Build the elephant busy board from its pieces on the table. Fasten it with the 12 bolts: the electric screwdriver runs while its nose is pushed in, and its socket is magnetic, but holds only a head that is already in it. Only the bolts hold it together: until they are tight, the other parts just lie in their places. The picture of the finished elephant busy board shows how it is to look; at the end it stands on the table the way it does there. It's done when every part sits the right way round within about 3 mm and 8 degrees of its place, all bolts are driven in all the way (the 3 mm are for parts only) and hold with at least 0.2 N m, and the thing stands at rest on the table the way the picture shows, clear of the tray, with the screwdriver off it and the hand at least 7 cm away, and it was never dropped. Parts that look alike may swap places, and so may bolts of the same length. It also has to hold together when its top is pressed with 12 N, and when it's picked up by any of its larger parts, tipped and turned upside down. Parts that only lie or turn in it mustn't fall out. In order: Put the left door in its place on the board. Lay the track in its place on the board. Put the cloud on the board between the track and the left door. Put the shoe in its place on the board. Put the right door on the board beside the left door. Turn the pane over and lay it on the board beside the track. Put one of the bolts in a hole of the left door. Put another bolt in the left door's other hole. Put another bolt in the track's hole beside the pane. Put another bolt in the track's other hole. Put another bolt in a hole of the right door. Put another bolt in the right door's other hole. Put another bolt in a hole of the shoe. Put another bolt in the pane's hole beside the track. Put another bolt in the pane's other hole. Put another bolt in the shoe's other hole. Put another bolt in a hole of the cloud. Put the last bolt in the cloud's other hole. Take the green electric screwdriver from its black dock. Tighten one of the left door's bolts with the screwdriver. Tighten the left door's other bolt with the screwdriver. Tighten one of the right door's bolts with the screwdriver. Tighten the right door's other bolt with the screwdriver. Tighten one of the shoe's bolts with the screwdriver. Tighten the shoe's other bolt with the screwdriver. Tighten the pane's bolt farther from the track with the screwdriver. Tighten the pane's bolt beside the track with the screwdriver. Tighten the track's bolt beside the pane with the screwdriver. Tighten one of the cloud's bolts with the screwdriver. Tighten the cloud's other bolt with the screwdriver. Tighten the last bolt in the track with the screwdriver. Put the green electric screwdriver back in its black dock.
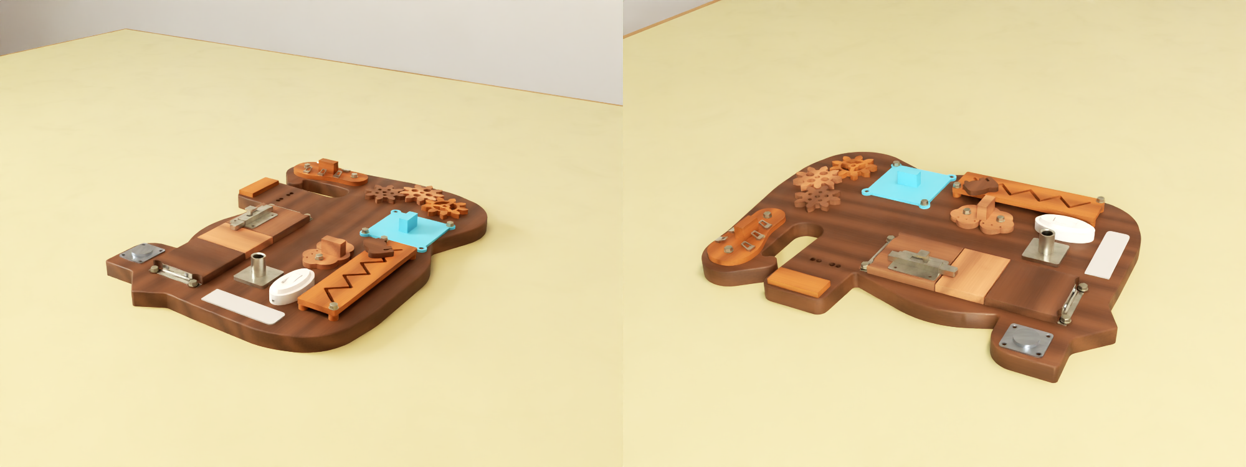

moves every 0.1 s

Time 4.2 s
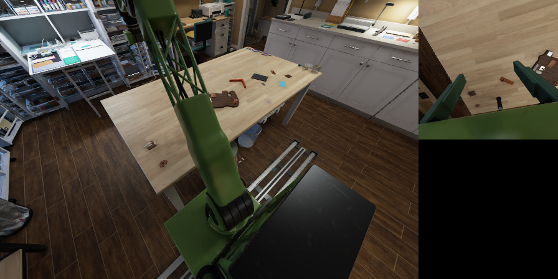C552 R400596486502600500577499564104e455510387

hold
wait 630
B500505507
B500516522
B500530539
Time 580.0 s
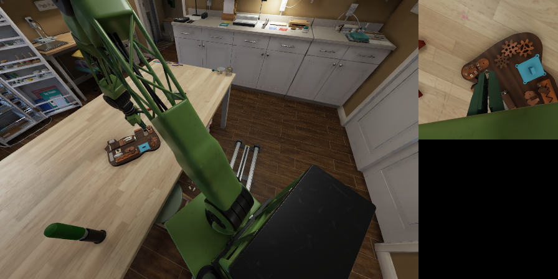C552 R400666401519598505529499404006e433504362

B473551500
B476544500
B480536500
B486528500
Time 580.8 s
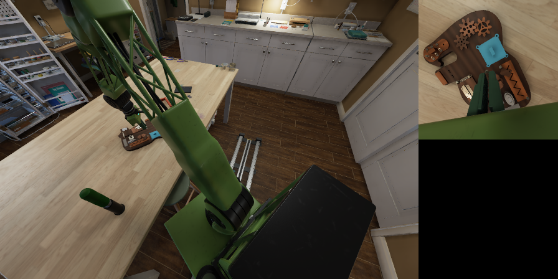C552 R400666401519598505529499404006e432504359

hold
R500500500
hold
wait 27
R500505500
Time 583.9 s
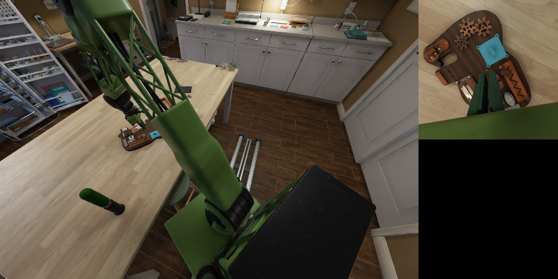C552 R400666401519598505529499404006e432504359

R500516500
R500524500
R501524500500501500500
R501518500
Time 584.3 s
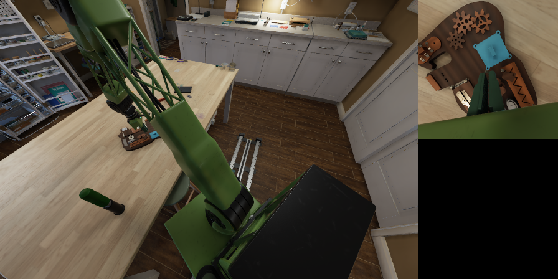C552 R400674401519598505528499404006e427509363

R500512500
R500506500
R500503499
hold
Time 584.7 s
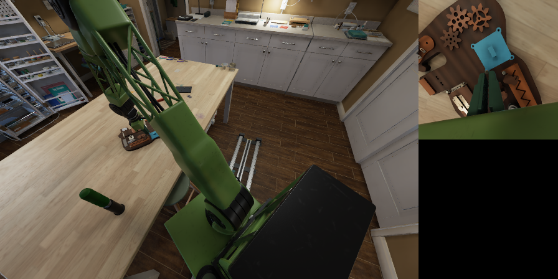C552 R400678401519598505528499404006e426512364

hold
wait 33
R500501501
hold
R500502500
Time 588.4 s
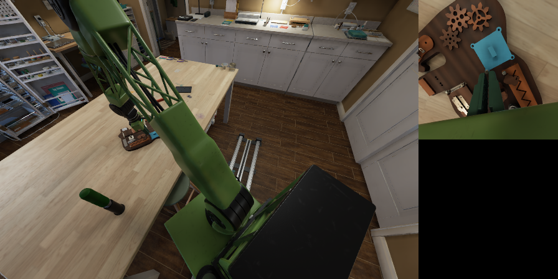C552 R400678401519598505528499404006e425512364

hold
hold
R500501500
R500502500
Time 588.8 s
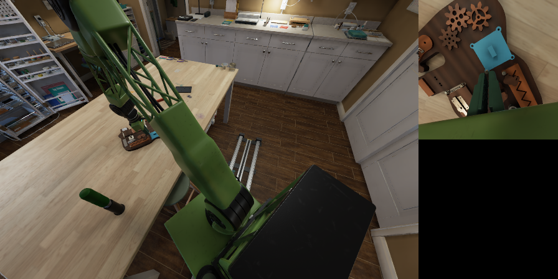C552 R400678401519598505528499404006e425512365

R500503500
R500503500
hold
R500502500
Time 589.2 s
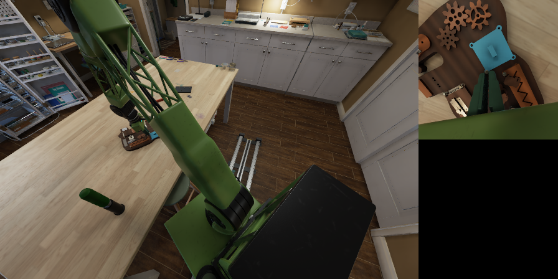C552 R400680401519598505528499404006e425513365

hold
R500502500
hold
R500500500
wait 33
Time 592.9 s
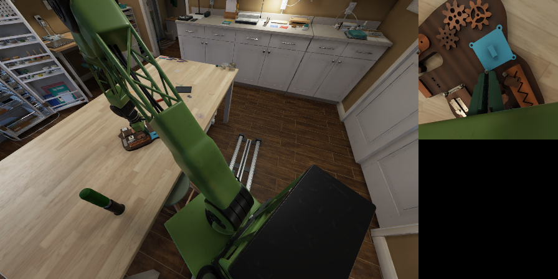C552 R400680401519598505528499404006e424513365

R500500500500500500514
R500500500500500500506
hold
hold
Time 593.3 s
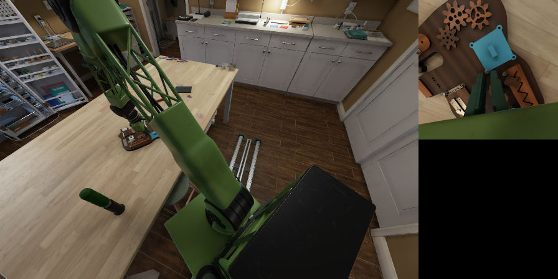C552 R400680401519598505528499404012e424513365

hold
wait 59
R500498500
R500487500
R500475501500499500500
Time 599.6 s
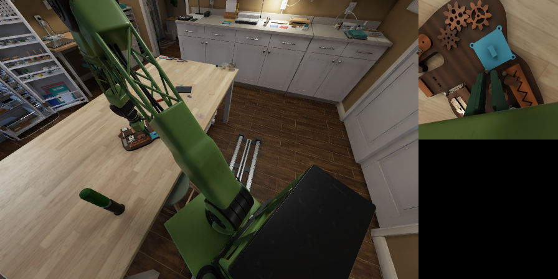C552 R400678401519598505528499404012e426512364

R500473504499497503500
R499479509498494506528
R498489514496491510500
R497495516495489512500
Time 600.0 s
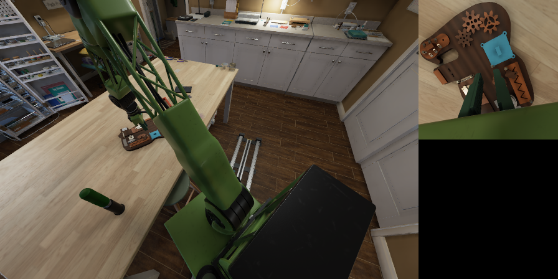C552 R400669404510599503536499407030e434505363

R498499517494488511500
R498500515494489511500
R497500515494490511500
R498499515494489510500
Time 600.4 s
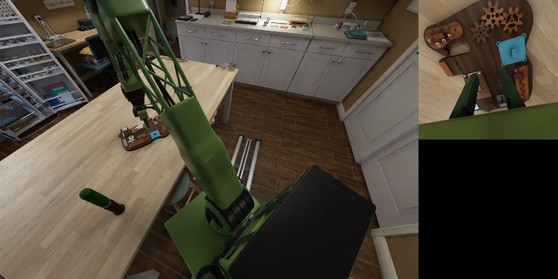C552 R399668411494600495551499414040e441506370

R498499515494489510500
R498499516493488511500
R498498516491488511500
R498499516490488511500
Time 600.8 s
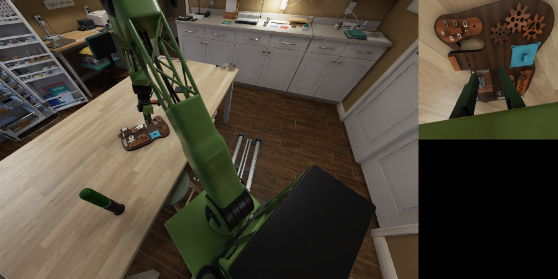C552 R398668418481597483565499424040e446509379

R498499516490488510500
R498498516490487510500
R499498516490487509500
R500499517489488509500
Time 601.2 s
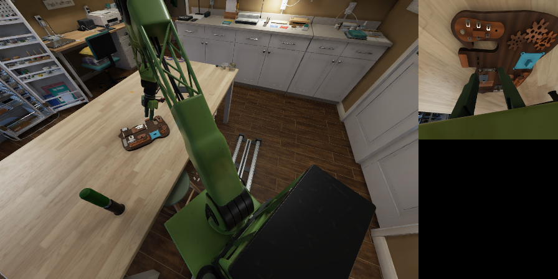C552 R398667424474591467577499436040e450516390

R499498516489488508500
R499498515488488507500
R499498515488488507500
R500499516488488507500
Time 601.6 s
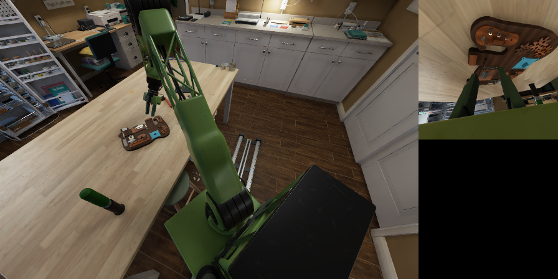C552 R398666432472579446588499453040e451527402

R500499515487488506500
R499499515487488505500
R500498516487488504500
R501497516487488504500
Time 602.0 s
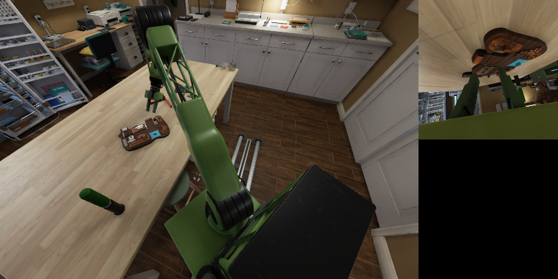C552 R398665439477565428595499470040e449541413

R501498516486488503500
R501498516486488502500
R500499516486488502500
R500498515487488501500
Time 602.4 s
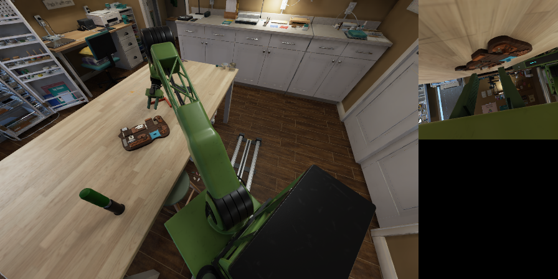C552 R399663446489549413599500487040e445558422

R500499512489490500500
R500499508492493500500
R500500505494495500500
R500500502
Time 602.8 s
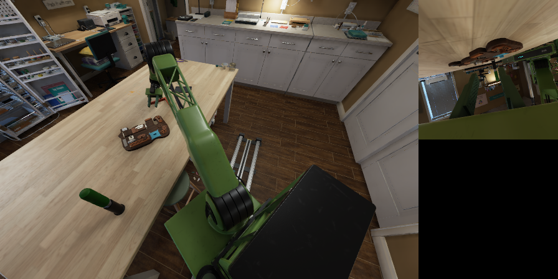C552 R399663451499538407600500499040e442570426

hold
hold
hold
B501499500
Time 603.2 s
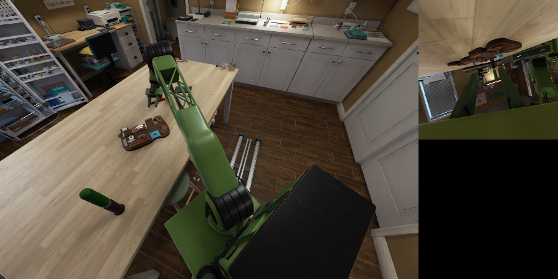C552 R399663451500537407600499499040e442571427

B504493500
B508484500
B513475500
B518466500
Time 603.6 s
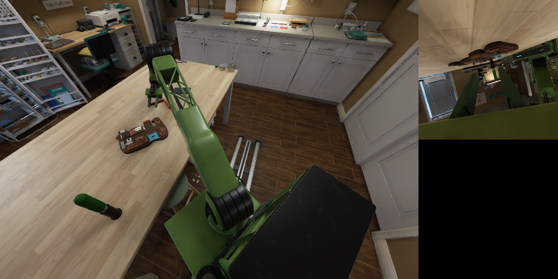C552 R399663451500537407600499499040e442571428

B523458500
B526451500
B528446500
B530443500
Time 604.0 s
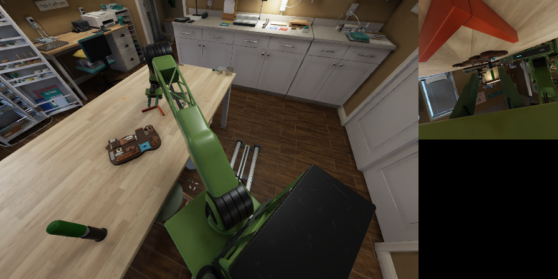C552 R399663451500537407600499499040e442571427

B532441500
R500500500 B532440500
B532440500
B531442500
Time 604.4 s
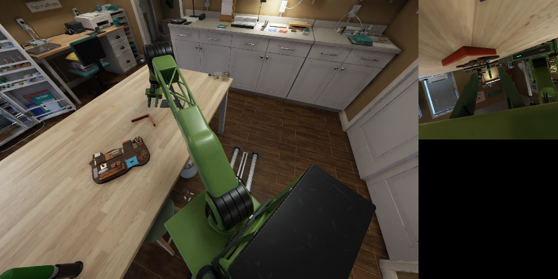C552 R399663451500537407600499499040e442571427

B529446500
B526451500
B522457500
B519465500
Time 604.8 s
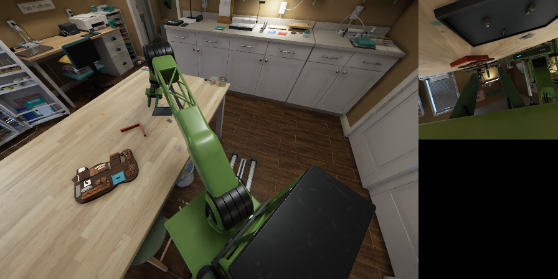C552 R399663451500537407600499499040e442571426

B515473500
B509482500
B505491500
hold
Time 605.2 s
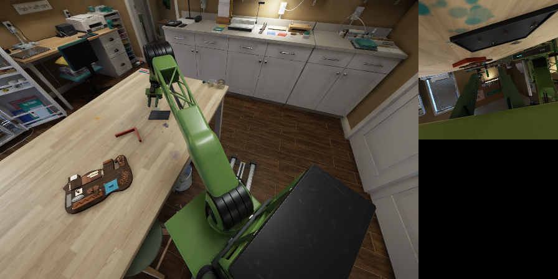C552 R399663451499537407600499499040e442571427

hold
hold
hold
hold
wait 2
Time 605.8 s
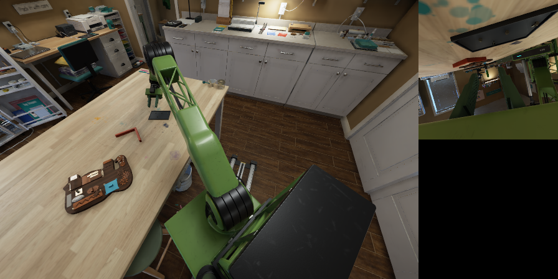C552 R399663451500537407600499499040e442571427

hold
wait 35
R500505500500500500472
R501516501
R502526501
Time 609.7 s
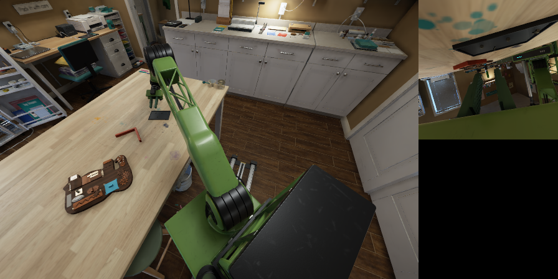C552 R400667451500537407600499499018e441573427

R502527501
R501522500
R500516500
R500510500
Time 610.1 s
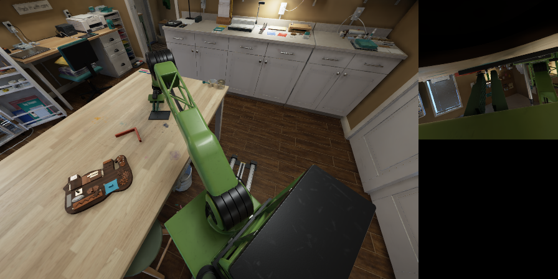C552 R400676451500537407600499499012e441580430

R500506500
R500504500
R500502500
hold
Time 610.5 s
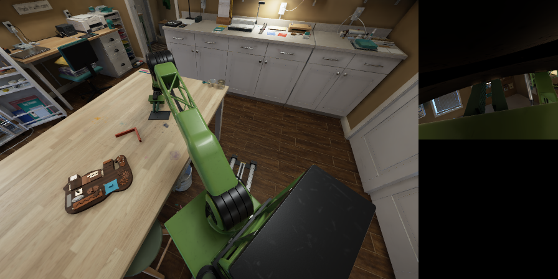C552 R400677451500537407600499499012e440581430

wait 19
R499501499
hold
R500500499
hold
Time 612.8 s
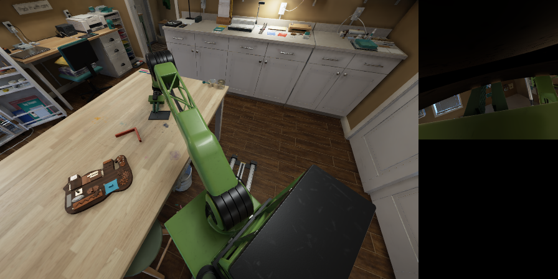C552 R400677451500537407600499499012e440581430

hold
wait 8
R500500500500500500488
hold
hold
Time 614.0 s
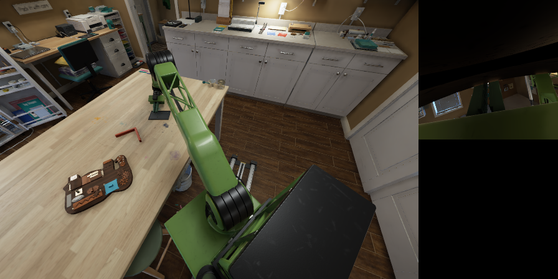C552 R400677451500537407600499499006e440581430

hold
hold
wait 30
R500498500
R500486500
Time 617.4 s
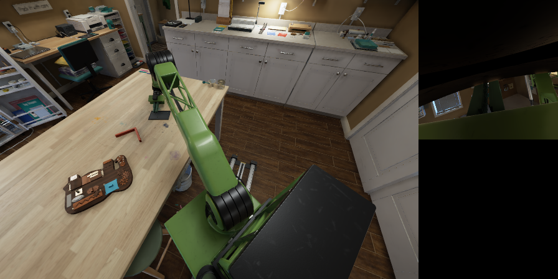C552 R400677451500537407600499499006e440581430

R499474498501500500500
R496473492505503500500
R492480486510506500500
R489487481514507499500
